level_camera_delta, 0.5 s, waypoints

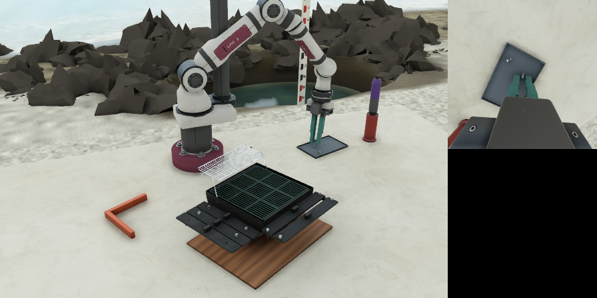R 291 746 1448, -10 98 -15, -82 0 57, 12. Camera 773, -1 47 88, 100 3 0

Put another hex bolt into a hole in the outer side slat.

R499512501
